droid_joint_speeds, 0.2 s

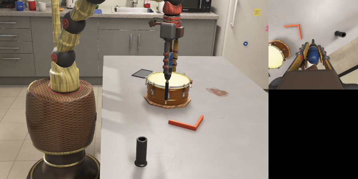R joints 46 28 7 57 0 87 -11, 508 -497 313, 1 -1 -100, -57 -82 0, 30. Torso joints 41. Base. Camera 264 -1623 694, 9 92 -39, 100 -8 3

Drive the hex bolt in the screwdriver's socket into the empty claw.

[-0.33, -0.15, 0.05, 0.15, 0.00, -0.05, 0.33, 1.00, 0.000, 0.000, 0.000, 0.00]
